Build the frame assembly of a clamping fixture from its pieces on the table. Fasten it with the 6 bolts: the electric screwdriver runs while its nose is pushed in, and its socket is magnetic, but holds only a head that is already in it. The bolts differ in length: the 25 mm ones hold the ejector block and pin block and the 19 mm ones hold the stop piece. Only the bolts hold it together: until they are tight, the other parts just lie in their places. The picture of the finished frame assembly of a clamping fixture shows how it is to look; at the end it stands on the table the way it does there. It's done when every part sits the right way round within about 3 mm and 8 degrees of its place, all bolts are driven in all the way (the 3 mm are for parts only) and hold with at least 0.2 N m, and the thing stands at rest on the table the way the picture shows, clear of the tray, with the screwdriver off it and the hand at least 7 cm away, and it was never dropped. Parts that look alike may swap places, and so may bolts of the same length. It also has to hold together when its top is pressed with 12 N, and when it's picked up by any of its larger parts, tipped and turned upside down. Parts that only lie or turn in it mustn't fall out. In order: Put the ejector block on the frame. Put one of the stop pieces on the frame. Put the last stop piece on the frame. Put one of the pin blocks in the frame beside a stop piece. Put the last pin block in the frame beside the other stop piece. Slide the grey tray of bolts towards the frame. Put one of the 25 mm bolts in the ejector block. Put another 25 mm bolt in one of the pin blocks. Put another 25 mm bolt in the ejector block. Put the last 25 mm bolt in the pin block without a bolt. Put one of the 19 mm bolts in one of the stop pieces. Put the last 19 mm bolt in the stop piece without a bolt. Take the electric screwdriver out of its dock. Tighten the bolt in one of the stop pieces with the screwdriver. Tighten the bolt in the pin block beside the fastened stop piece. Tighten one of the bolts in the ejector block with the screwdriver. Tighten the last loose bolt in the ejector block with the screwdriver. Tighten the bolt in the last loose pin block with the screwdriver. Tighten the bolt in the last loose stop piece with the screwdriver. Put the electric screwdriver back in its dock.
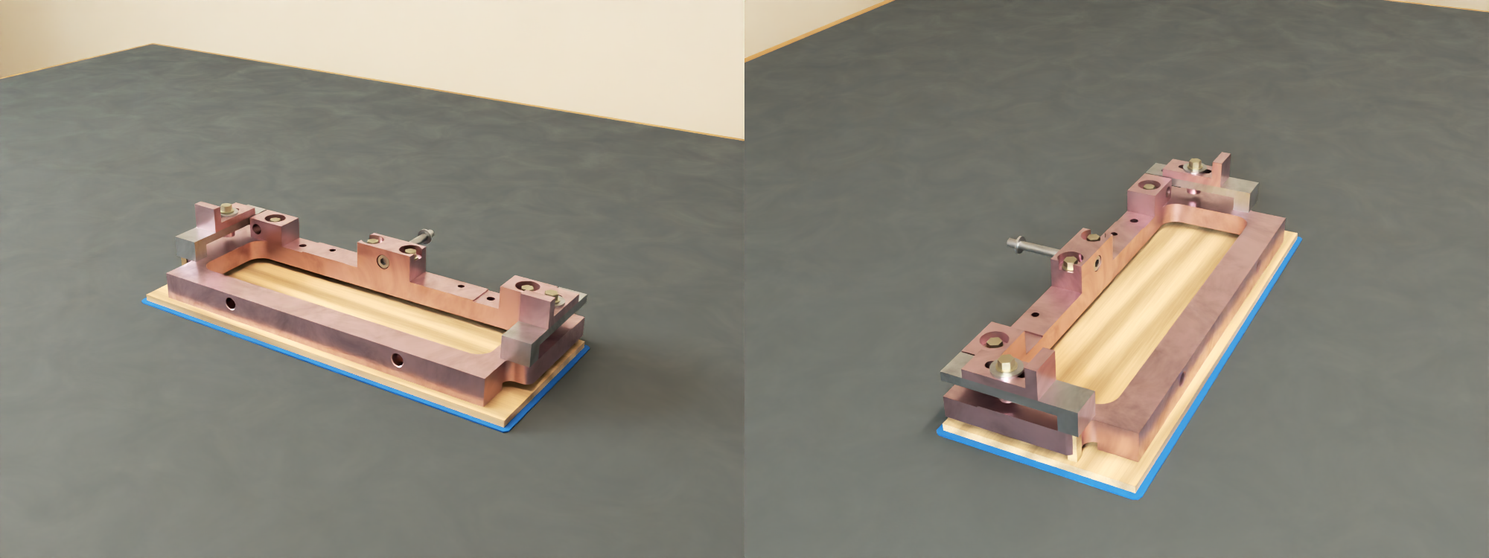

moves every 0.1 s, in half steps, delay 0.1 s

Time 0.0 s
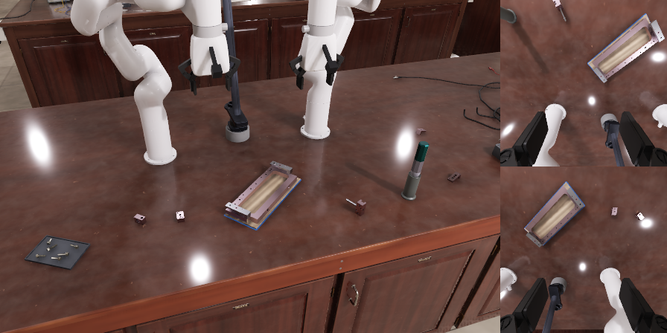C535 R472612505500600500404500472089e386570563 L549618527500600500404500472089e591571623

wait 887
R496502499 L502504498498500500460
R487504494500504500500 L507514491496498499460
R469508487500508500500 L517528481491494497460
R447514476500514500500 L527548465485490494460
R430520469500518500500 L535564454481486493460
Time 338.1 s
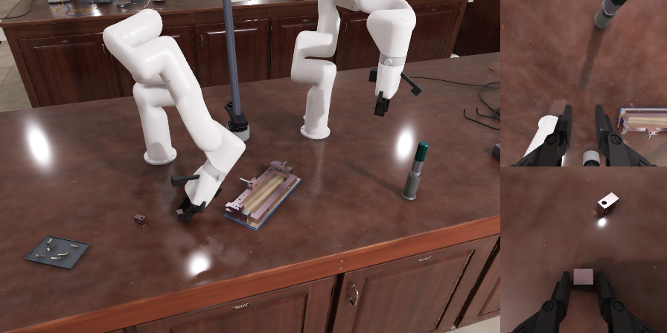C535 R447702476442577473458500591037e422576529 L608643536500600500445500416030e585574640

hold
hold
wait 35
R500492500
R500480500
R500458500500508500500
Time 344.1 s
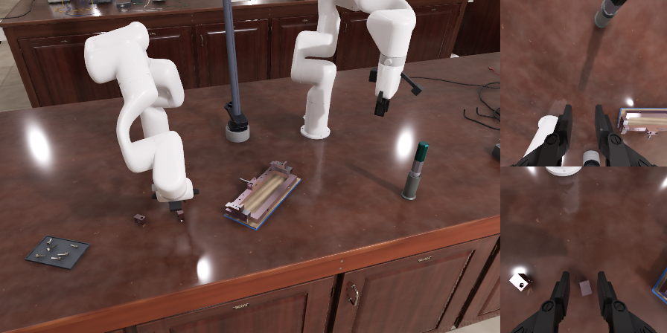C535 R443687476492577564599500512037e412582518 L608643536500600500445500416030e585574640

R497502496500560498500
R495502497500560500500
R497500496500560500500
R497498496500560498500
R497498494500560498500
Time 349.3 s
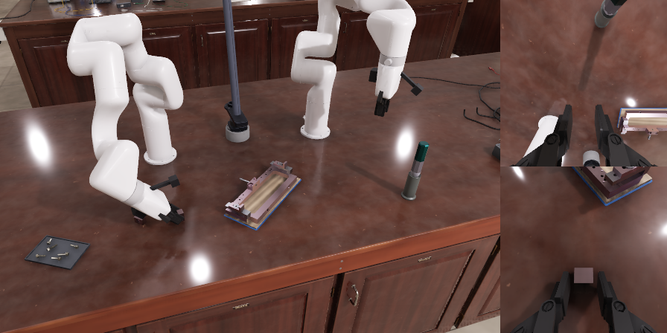C535 R441702473559576527542499409037e403576527 L608643536500600500445500416030e585574640

hold
R500500500500502500463
hold
hold
hold
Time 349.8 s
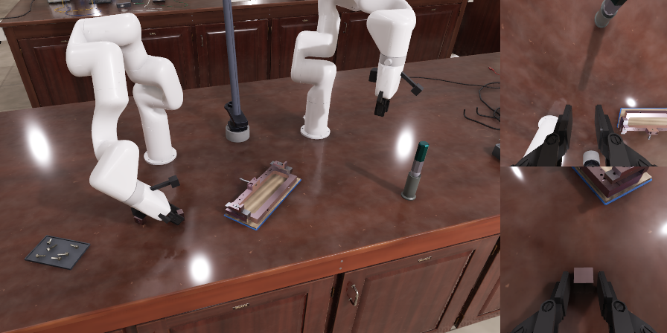C535 R441702473559576526541499409037e403576527 L608643536500600500445500416030e585574640

hold
hold
hold
hold
hold
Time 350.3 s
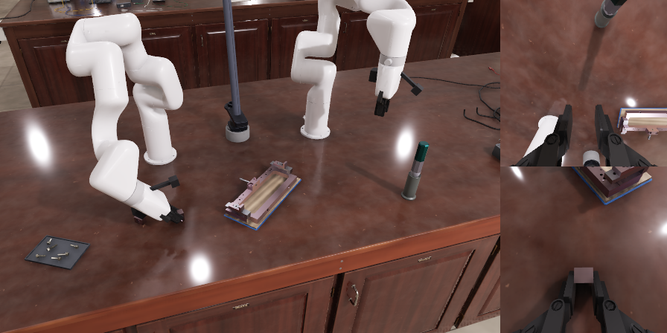C535 R441702473559576526541499409022e403576528 L608643536500600500445500416030e585574640

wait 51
R500496500
R500486500
R500468500500498502500
R502444502500496502500
R507424507499490504500
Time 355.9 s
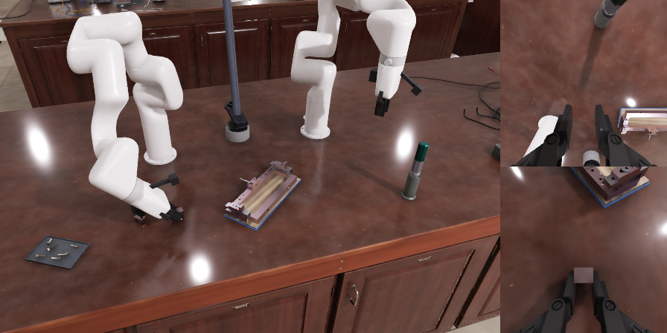C535 R441699473559577526542500409021e404575530 L608643536500600500445500416030e585574640

R517422517495472509500
R529428526491456516500
R535450528489448518500
R537470526487446516500
R538488530484444515500
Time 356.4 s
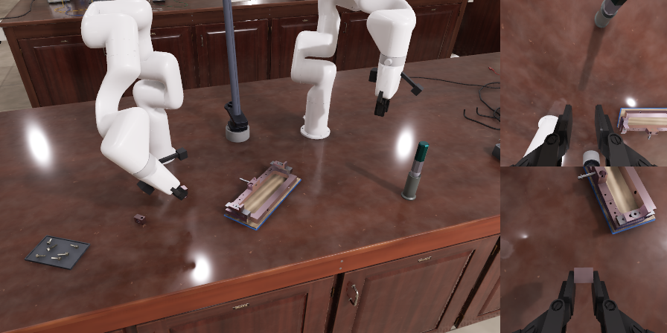C535 R446681477542584534565499424021e411569544 L608643536500600500445500416030e585574640

R537492526480444516500
R537498528480444514500
R535500527479446510500
R535502527479446508500
R537500524477446506500
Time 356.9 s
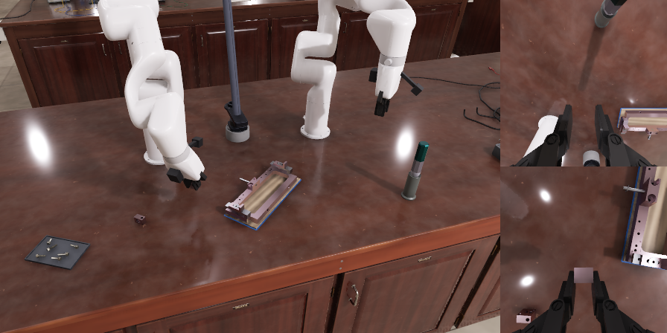C535 R456680485513593533594499466021e415568550 L608643536500600500445500416030e585574640

R537500526476446504500
R539498526476446500500
R537500524477446498500
R537500524477446496500
R537500526479448493500
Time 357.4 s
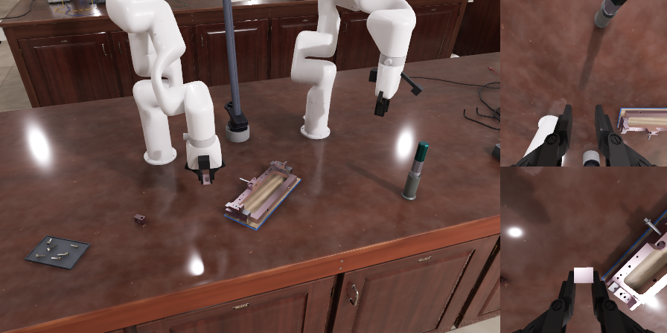C535 R466680491498599515599499516021e418567561 L608643536500600500445500416030e585574640

R539500528478446492500
R539500526478446490500
R541500526480446487500
R541500526483446485500
R542500529485446482500
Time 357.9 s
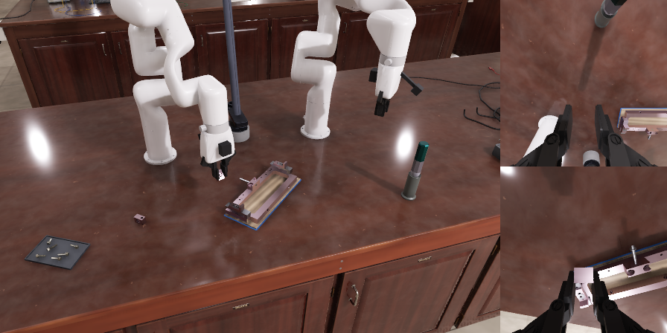C535 R476680498503600495579500561021e417567573 L608643536500600500445500416030e585574640

R540500530484446480500
R540500530486446480500
R539498528490446479500
R539498528492446477500
R540498530494446477500
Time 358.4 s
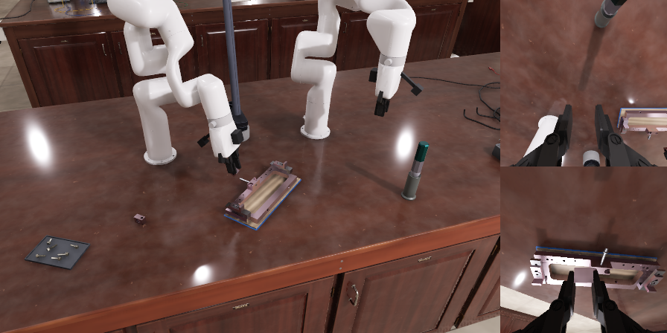C535 R487679506525596489539500592021e411567577 L608643536500600500445500416030e585574640

R538500530496446476500
R540500530498446476500e504496473
R539500528500446478500
R542500531504444477500
R542498531506444477500
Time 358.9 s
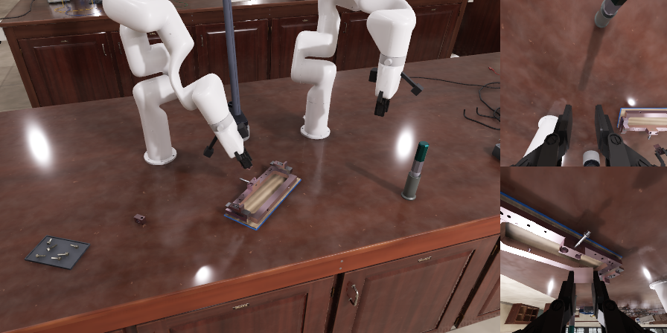C535 R497679514546589504491500600021e410566570 L608643536500600500445500416030e585574640

R540498532508446478500
R542498531510444478500
R540500532512444478500
R538504532515446479500
R536516530515446483500
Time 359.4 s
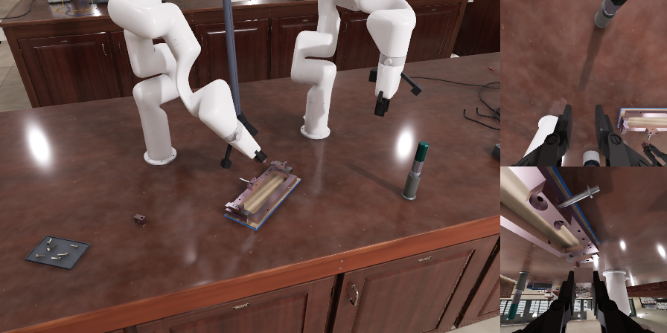C535 R508679523553577536443500582021e419567559 L608643536500600500445500416030e585574640

R531532529516448485500
R522554523514460489500
R515564514509478494500
R507556505504490497500
R504536499
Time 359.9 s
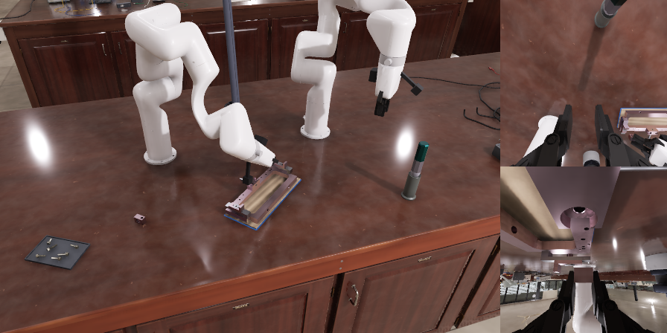C535 R516689529542565564417500555021e435574541 L608643536500600500445500416030e585574640

hold
R498506500
hold
hold
hold
